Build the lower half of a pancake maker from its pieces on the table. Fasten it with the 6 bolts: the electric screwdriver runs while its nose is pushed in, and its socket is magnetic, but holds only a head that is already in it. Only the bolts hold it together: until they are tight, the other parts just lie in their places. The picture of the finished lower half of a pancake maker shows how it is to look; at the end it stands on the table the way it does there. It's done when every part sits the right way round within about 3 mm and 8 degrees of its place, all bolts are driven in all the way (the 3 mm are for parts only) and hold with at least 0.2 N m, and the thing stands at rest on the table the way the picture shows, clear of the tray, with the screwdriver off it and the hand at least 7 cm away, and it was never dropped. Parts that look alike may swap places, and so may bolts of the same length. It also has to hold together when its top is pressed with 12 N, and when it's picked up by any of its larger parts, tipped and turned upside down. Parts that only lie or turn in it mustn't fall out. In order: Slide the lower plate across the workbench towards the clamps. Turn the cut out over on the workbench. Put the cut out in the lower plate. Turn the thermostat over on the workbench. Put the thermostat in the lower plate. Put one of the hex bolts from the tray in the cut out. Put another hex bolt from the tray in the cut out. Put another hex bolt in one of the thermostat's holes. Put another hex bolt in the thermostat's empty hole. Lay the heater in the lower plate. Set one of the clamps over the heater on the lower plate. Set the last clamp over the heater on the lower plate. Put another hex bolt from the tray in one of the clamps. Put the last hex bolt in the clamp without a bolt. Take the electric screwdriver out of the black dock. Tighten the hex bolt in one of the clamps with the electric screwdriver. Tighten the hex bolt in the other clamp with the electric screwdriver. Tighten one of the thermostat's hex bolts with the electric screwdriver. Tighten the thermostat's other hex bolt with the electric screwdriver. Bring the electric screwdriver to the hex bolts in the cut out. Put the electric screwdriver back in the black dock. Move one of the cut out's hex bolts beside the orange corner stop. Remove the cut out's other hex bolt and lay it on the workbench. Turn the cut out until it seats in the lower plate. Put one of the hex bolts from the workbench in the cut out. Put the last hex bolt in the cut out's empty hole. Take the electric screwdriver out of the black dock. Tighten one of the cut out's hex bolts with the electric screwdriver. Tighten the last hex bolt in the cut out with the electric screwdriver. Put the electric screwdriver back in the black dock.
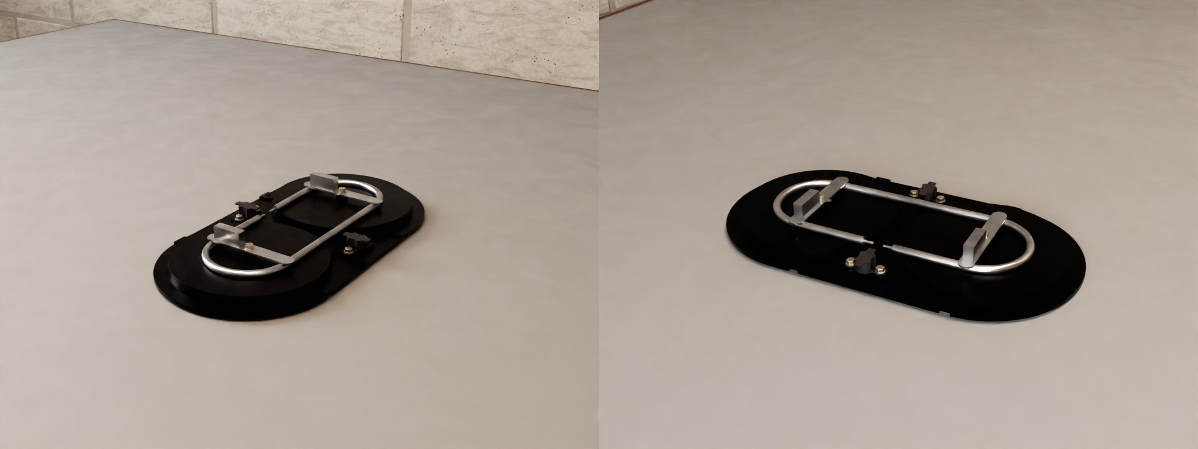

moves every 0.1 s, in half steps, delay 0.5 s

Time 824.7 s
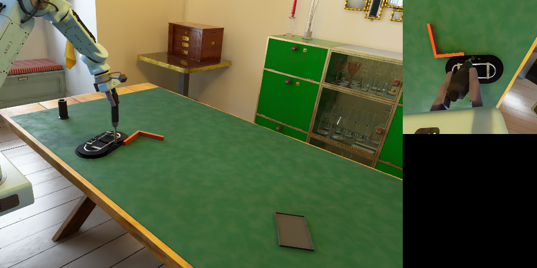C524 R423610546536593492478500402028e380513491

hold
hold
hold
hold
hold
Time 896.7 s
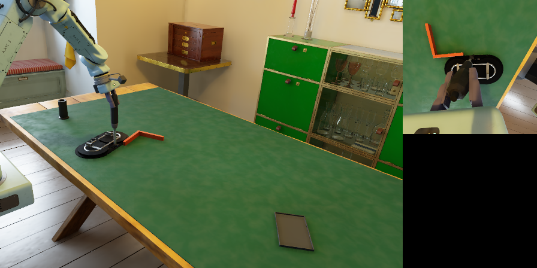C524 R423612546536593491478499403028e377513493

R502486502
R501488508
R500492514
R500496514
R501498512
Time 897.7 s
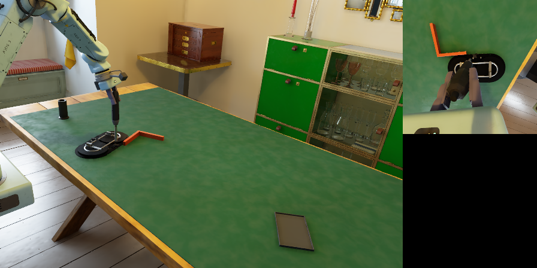C524 R423609549536593492478500403028e377513493

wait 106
R500492500
R500482500
R496468504
R487460509500498500500
R469462525500492500500
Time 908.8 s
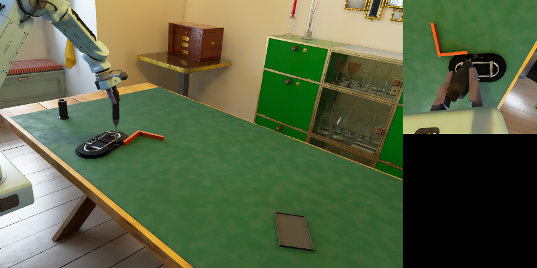C524 R423609550536593492478500403028e377513494

R453472539500488500500
R438478551500486500500
R429480558500484500500
R427480562500484500500
R429482558500484500500
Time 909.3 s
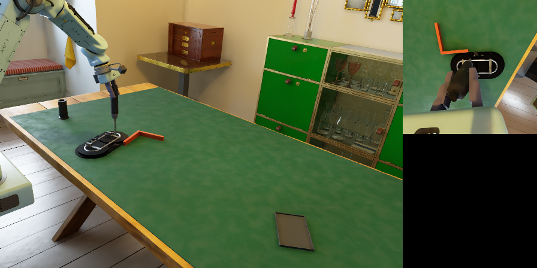C524 R420601552536593493480500402028e374511492

R427480558500484500500
R425478562502484500500
R429480560502484500500
R431480559500484500500
R429480558500484500500
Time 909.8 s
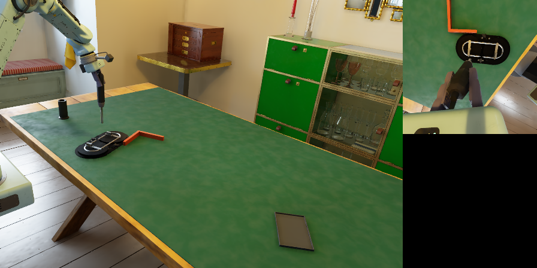C524 R403596566537593497493500400028e369511496

R427480562500484500500
R427482560500484500500
R429482558502484500500
R429480556502484500500
R431484555500484500500
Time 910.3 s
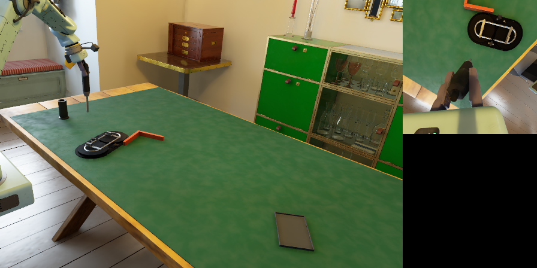C524 R381591584537593504510500401028e361516505

R438490551500488500500
R444494546500492500500
R451496539
R456500533
R463502528
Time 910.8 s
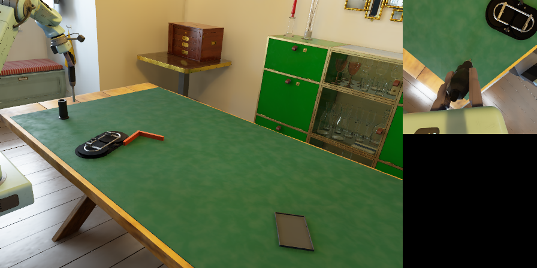C524 R363586599536593509524500403028e355521514

R467504524
R478504518
R485502512
hold
hold
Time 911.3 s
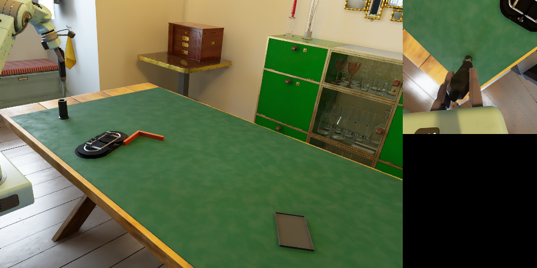C524 R349586610535593510529500404028e346531524

R500498500502498500500
hold
R500498500500500500500
hold
hold
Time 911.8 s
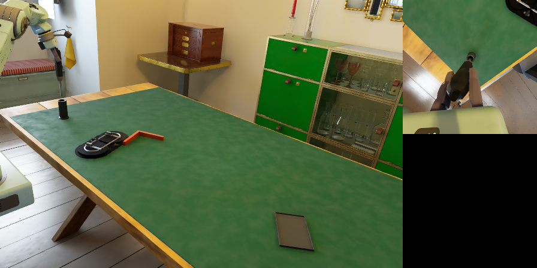C524 R344587613535593510529500404028e342536528

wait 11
R500502498
R502508498
R504518498
R504532498
R504544498
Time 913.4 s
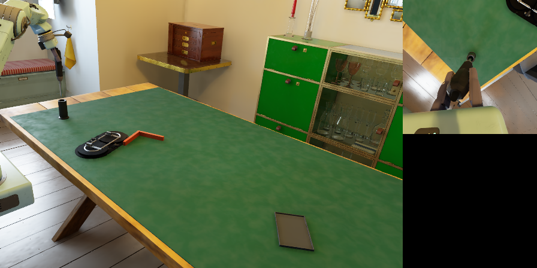C524 R345587614535593511529500404028e342536528

R502556498
R500560498
R498558500
R498552500
R500544500
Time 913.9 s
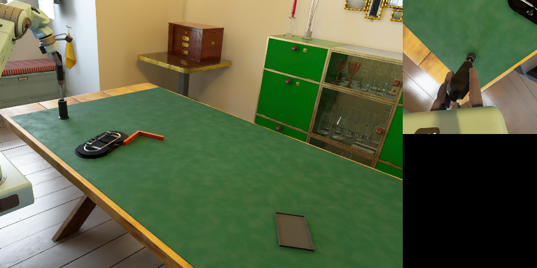C524 R345594613535593511529500404028e343536528

R500528498
R500516498
R500510500
hold
hold
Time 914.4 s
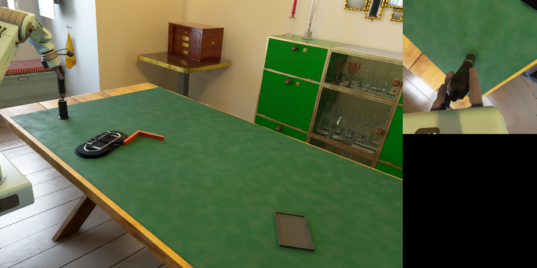C524 R345609613535593511529500404028e344539530

hold
hold
hold
hold
R500510502
R500512502
R500514502
R500500502
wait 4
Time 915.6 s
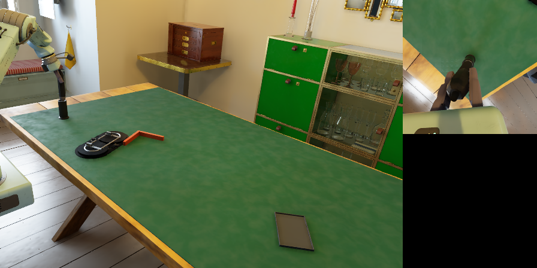C524 R345611613535593511529500404028e344541531

hold
hold
R500502500500500500517
hold
hold
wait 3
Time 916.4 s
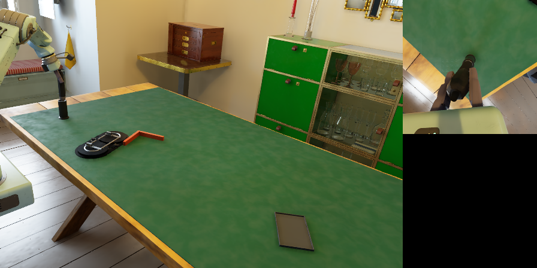C524 R345611613535593511529500404028e344541531

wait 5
R500500498
R500498496
R500494496
R500492498
R500482500
R500470500
R500456500
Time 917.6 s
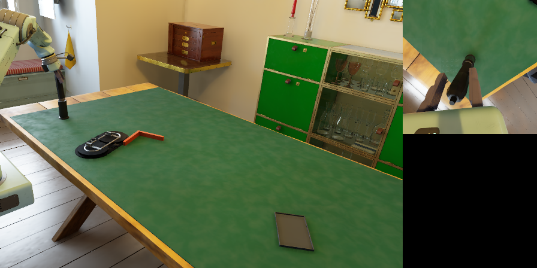C524 R345612613535593511529500404045e344540531

R500446500
R500444500
R500450500
R500462500
R500478500
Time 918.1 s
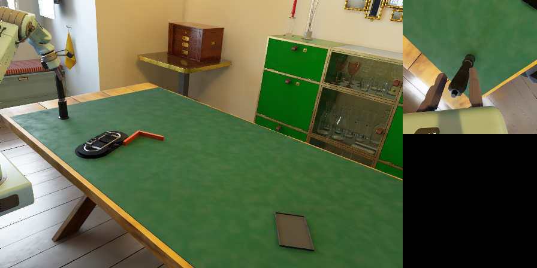C524 R346606612535593511529500404045e344538529

R502492500
hold
R500500500
hold
hold
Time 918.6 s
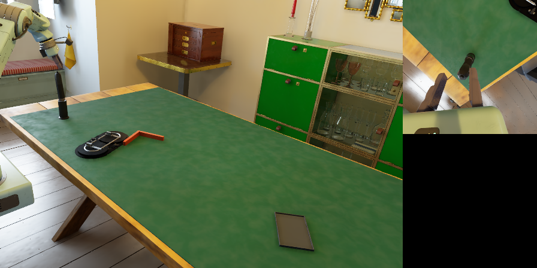C524 R345594612535593511529500404045e343535527

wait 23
B500492500
B500479500
B500469500
B500472500
B500485500
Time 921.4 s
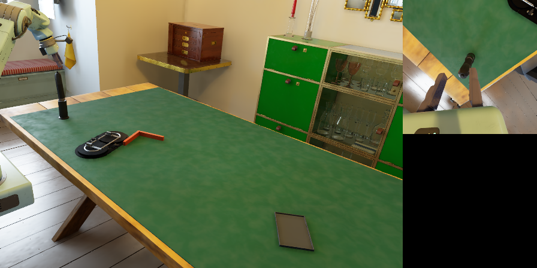C524 R346593612535593511529500404045e343535527

hold
hold
hold
hold
hold
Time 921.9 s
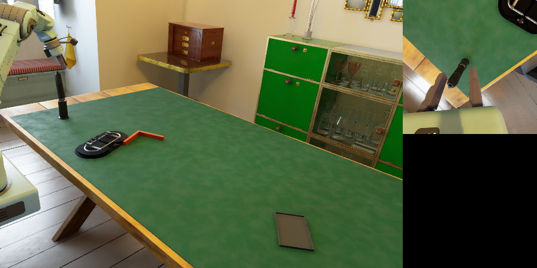C524 R355592604535593511529500404045e352535519

hold
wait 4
R500500500500500500467
R502502498500504500500
R504502496500508500500
R509506493500516502500
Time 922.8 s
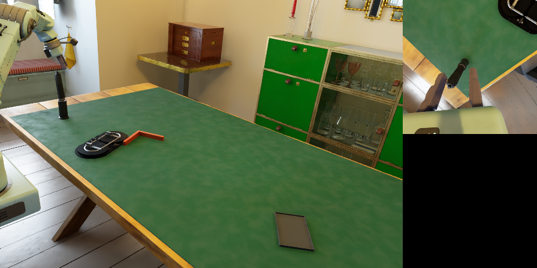C524 R354593605535593511529500404045e351535520

R513510489500526502500
R517512488500534502500
R515512488500536502500
R518512486500536502500
R518514484500536502500
R520514484500536502500
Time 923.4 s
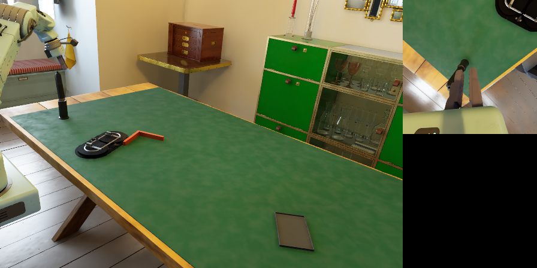C524 R355593604535593509523500403011e352536520

R518514486500536504500
R518514486500536504500
R520514486500536502500
R520512486502536502500
R520512486502536502500
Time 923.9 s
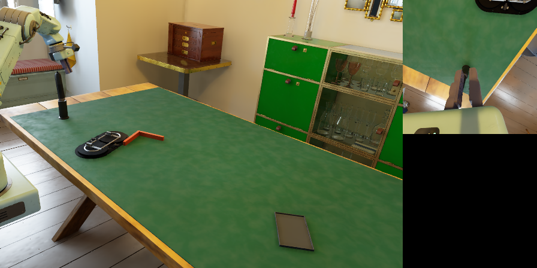C524 R360597600534594495485500401012e353538522

R520512486502538502500
R518514486500538502500
R518514484500536502500
R518512486502536502500
R520512486502536502500
